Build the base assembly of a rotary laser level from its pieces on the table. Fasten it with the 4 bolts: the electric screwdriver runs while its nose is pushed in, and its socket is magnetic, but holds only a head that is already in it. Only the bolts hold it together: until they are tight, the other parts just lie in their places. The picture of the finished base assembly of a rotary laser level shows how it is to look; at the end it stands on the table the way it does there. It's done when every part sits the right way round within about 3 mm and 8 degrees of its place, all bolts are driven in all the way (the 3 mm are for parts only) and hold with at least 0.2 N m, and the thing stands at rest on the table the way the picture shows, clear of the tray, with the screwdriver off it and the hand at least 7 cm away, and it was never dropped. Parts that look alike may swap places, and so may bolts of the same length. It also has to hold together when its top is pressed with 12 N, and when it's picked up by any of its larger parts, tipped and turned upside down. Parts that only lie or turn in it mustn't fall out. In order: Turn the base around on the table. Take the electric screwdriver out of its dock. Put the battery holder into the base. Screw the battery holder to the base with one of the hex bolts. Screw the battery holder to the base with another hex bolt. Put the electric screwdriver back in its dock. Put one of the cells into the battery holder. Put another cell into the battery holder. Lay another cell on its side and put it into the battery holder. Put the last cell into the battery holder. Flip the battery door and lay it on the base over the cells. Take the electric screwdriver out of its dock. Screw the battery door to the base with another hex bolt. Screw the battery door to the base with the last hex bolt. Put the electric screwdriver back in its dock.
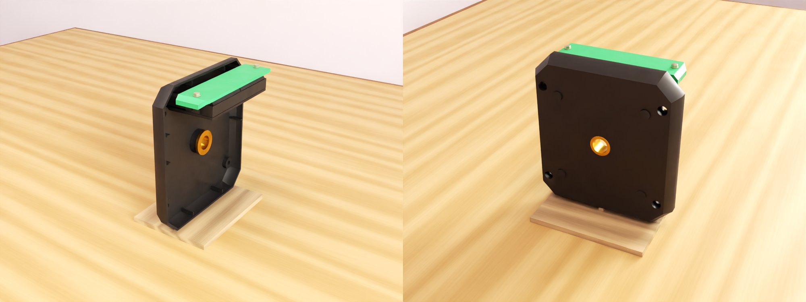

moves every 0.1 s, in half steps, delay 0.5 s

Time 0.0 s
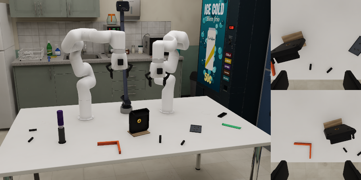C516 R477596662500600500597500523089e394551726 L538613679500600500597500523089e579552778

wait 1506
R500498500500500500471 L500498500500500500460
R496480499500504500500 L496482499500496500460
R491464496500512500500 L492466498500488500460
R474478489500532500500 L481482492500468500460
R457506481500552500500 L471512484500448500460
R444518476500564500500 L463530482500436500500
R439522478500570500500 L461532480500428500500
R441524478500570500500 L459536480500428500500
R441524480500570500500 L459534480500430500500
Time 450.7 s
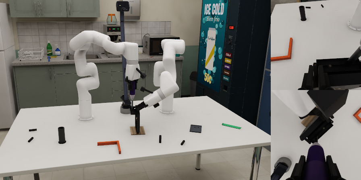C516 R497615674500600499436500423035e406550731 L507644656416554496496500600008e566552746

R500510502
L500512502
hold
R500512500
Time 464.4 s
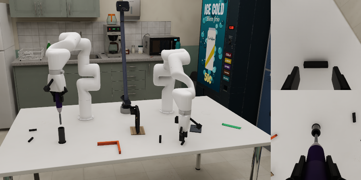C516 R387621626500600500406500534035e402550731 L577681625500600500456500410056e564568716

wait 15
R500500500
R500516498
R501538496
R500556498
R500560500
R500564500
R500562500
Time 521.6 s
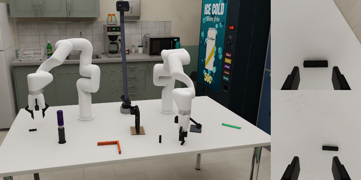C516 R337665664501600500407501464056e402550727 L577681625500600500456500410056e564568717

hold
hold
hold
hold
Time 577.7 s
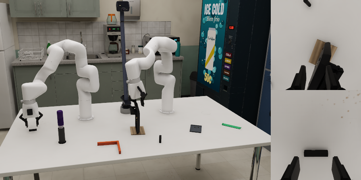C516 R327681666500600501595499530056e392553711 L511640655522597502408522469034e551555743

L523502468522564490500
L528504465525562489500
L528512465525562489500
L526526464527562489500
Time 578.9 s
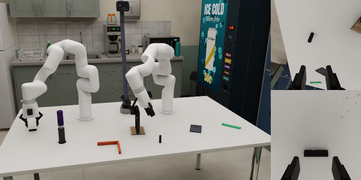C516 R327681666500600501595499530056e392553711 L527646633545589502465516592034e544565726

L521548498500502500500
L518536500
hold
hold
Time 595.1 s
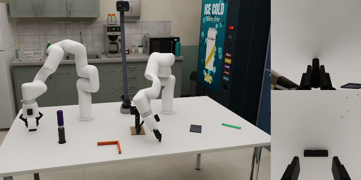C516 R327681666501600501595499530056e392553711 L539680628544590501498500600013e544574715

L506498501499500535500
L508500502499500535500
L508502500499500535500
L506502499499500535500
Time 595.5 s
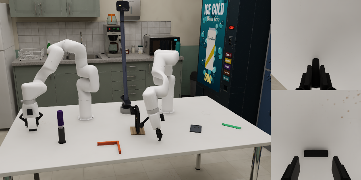C516 R327681666501600501595499530056e392553711 L541679628523597501498500600013e552569717

L508504500499498535500
L508504502499500535500
L510504502499500535500
L508506502499500535500
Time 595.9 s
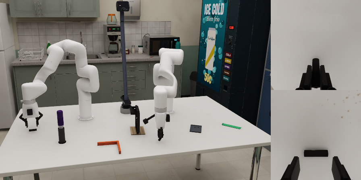C516 R327681666501600501595499530056e392553711 L542678628499600500498500600013e560566719

L506508501502500533500
L506508501502500533500
L506506499499500535500
L508508500499500535500
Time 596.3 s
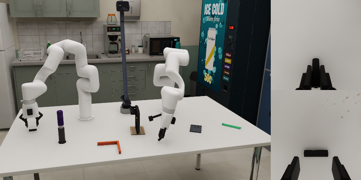C516 R327681666501600501595499530056e392553711 L544679628474597499498500600013e568566719

L508508500499500535500
L506510499499500535500
L506512501499500535500
L506512501500500533500
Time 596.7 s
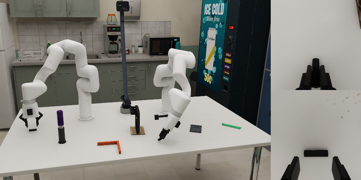C516 R327681666501600501595499530056e392553711 L545680628452588499498500600013e576568717

L506512499498500530500
L504510499499500526500
L504510499500500522500
L504508499501500516500
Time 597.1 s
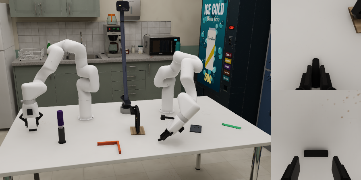C516 R327681666501600501595499530056e392553711 L546682628432573499498500600013e586573714

L502508502500500512500
hold
hold
hold
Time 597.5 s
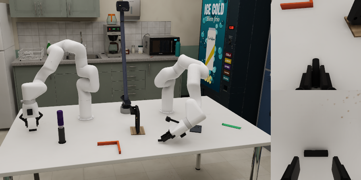C516 R327681666501600501595499530056e392553711 L548684628418557498498500600013e595581712

hold
hold
hold
hold
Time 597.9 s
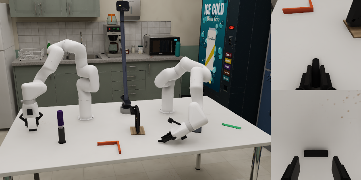C516 R327681666501600501595499530056e392553711 L548686628414551498498500600013e599585710

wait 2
L500502500
L500504500
hold
L500502500
hold
L500502500
hold
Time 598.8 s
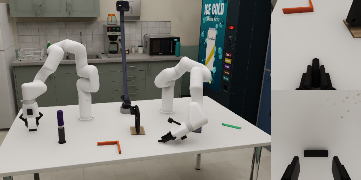C516 R327681666501600501595499530056e392553711 L548686628414551498498500600013e598585710

L500502500
hold
L500502500
L500502500
L500504500
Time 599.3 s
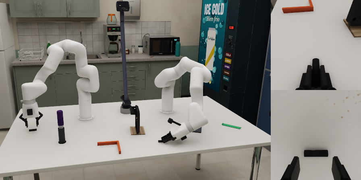C516 R327681666501600501595499530056e392553711 L548686628414551498498500600013e599585710

hold
L500500500
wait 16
L500500500500500500514
L500500500500500500511
hold
hold
hold
L500498500
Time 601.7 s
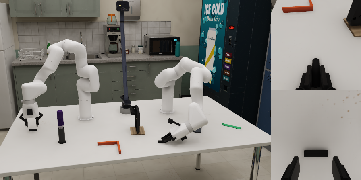C516 R327681666501600501595499530056e392553711 L548687628414551498498500600013e599586710

L500496500
L500492500
L500488500500500500532
L500474498502498500500
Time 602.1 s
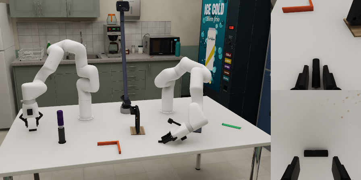C516 R327681666501600501595499530056e392553711 L548687628414551498498500600024e599586710

L498462500504498499500
L498470500514492491500
L498488502524484480500
L496498499532478474500
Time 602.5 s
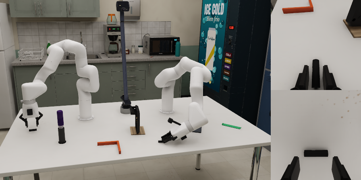C516 R327681666501600501595499530056e392553711 L548685628414551498498500600024e598585711

L496500497534472472500
L496504501535470470500
L498502502533468470500
L494500501531466469500
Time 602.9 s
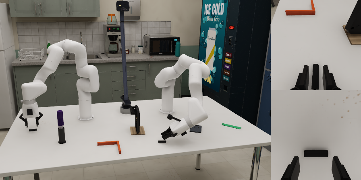C516 R327681666501600501595499530056e392553711 L548680628417555498492493599024e596580713

L496502501529464469500
L494502501527462469500
L498500498525460468500
L498502500522460470500
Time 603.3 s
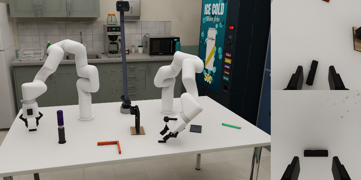C516 R327681666500600501595499530056e392553711 L547680628431572498468472590049e587574714

L496500499520460469500
L496500499517458469500
L496500499515456468500
L498500500512458470500
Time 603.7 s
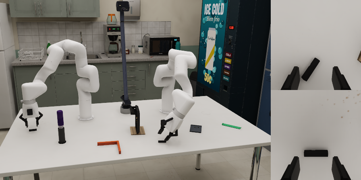C516 R327681666500600501595499530056e392553711 L546680628449586498438465570056e577569717

L498502502510458471500
L498500500506462473500
L498502500505468476500
L496502499504474480500
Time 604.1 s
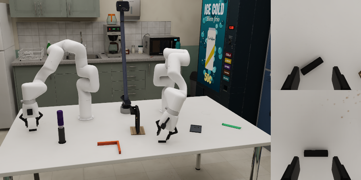C516 R327681666500600501595499530056e392553711 L546680628473596499410475537056e565566719

L498502502501478484500
L498500500500486490500
L500500500
hold
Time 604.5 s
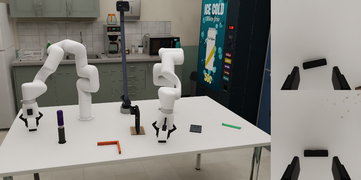C516 R327681666500600501595499530056e392553711 L546680628491600499401491511056e560566719

hold
hold
hold
hold
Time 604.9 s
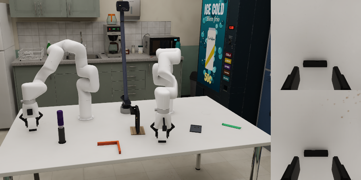C516 R327681666501600501595499530056e392553711 L545680628500600500400500497056e555566720

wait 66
L500500500498500500500
L500504502490500500500
L499508504482500498500
L499514504476500499500
L499512504474500499500
L503512505476500499500
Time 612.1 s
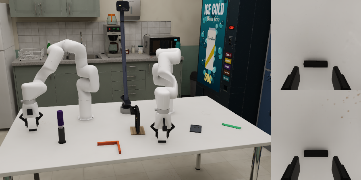C516 R327681666501600501595499530056e392553711 L545680628500600500400500497056e555567719

L499510504480500500500
L502516500486498499500
L500518498492500500500
hold
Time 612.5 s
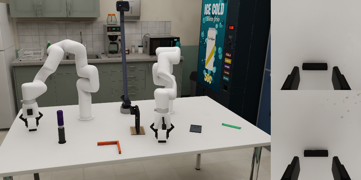C516 R327681666501600501595499530056e392553711 L545682629501599486400500497056e555564722

L502502498
hold
L498500500500500500488
hold
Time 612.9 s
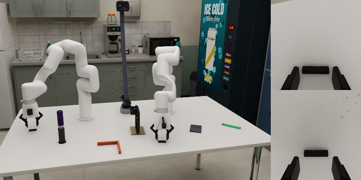C516 R327681666501600501595499530056e392553711 L545685629501596473400500497056e554563724

hold
hold
hold
L500500500500500500494
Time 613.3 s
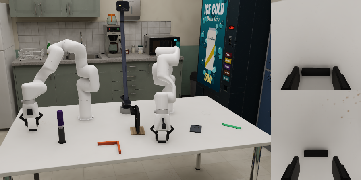C516 R327681666501600501595499530056e392553711 L545686629501596472400500497056e554564723

hold
hold
hold
hold
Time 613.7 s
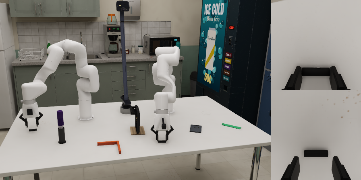C516 R327681666501600501595499530056e392553711 L545686629501596472400500497048e554564723

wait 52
L500490500
L500468500
L493444505500508498500
L482430517503518495500
L470422527506526491500
L462410529508534489500
L458406528508536489500
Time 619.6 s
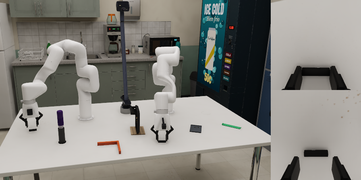C516 R327681666501600501595499530056e392553711 L545686629501596473400500497048e554564724

L458410528508538491500
L455412532510540492500
L451410531510542490500
L446418536510546490500
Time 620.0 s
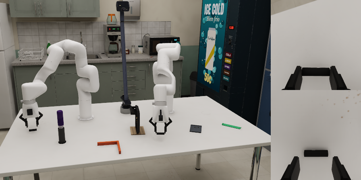C516 R327681666501600501595499530056e392553711 L541671632501596473400504509048e556558734

L436438544510554490500
L429460551512562490500
L425482556515566489500
L429496557514566491500
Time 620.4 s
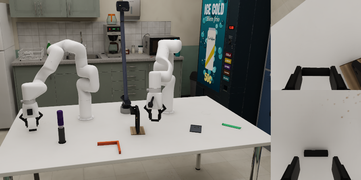C516 R327681666501600501595499530056e392553711 L532652639501598478408509537048e560553746

L432498554512564492500
L440500547511558494500
L445506542511552498500
L461520531509538498500
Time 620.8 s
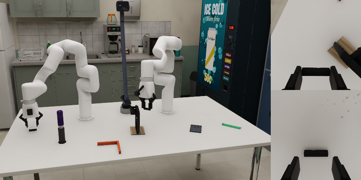C516 R327681666501600501595499530056e392553711 L519638648501599484430512571048e561551752

L481534514504518499500
L495532503500506500500
L500518500
hold
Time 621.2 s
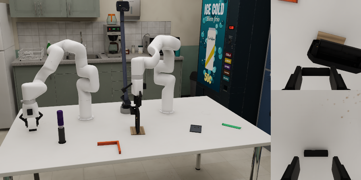C516 R327681666501600501595499530056e392553711 L504637659502600493472508596048e559552752

L500500500
hold
hold
hold
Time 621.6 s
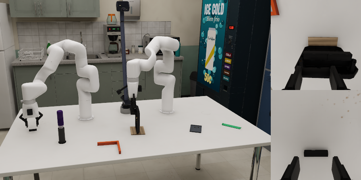C516 R327681666501600501595499530056e392553711 L499643664502600496490504599048e557552750

hold
hold
hold
hold
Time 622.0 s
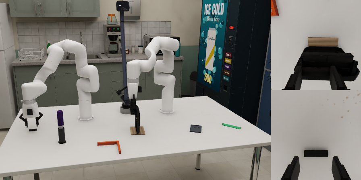C516 R327681666501600501595499530056e392553711 L499643664502600496490505599048e557552750

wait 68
L502506500502500502500
L504514501
L506520499
L500518500
L498514500
L500510500
L500508500
L500504498502500500500
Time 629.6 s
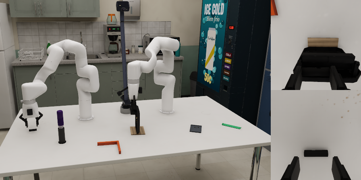C516 R327681666501600501595499530056e392553711 L500645664501600497490504599048e557552750

hold
L500500498502498502500
L500502500
L500504500502500500500
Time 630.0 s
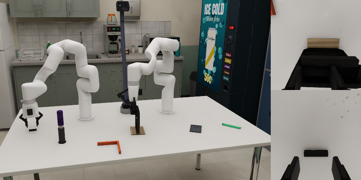C516 R327681666501600501595499530056e392553711 L500648663501600496490504599048e556552749

hold
hold
hold
hold
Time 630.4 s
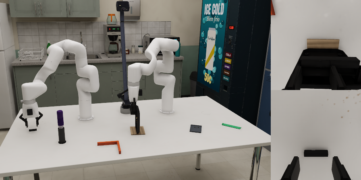C516 R327681666501600501595499530056e392553711 L500649663500600498489502599048e556553749

hold
hold
hold
hold
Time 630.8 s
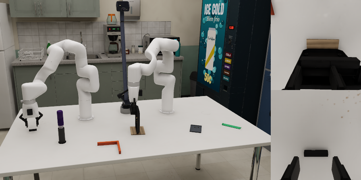C516 R327681666501600501595499530056e392553711 L499649663500600498490502599048e556553748

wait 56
L500500500498502498500
hold
L500500500500502498500
hold
hold
hold
hold
hold
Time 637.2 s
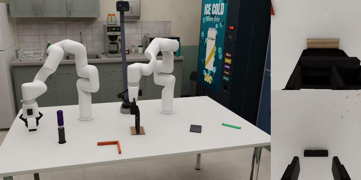C516 R327681666501600501595499530056e392553711 L499649663501600498491502600048e556553748

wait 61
L500500500500500500515
L500500500500500500506
hold
hold
hold
hold
hold
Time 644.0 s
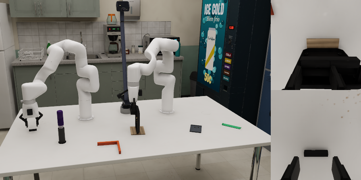C516 R327681666501600501595499530056e392553711 L499649663501600498491502600048e556553748

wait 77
L502488500
L506466501
L522456500498490500494
L554468507500478500500
L583488513502468500500
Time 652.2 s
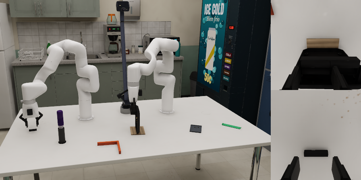C516 R327681666501600501595499530056e392553711 L499649663501600498491502600054e556553748

L597498514500464500505
L604506513500460500500
L606508511500460502500
L602510512500460502500e531500537
